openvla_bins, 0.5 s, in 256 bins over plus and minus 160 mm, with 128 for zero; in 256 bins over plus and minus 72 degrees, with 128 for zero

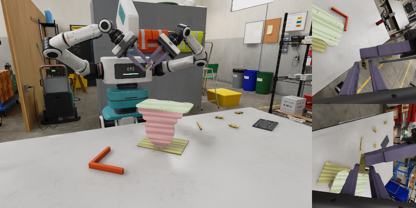R -47 -184 958, 71 69 16, 71 -67 -24, 27. L -34 -194 988, -68 72 -15, -71 -69 -15, 26. Base. Camera 409, 0 -96 -27

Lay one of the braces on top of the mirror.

128 128 128 128 128 128 0 126 130 127 128 128 129 0 128 128 128
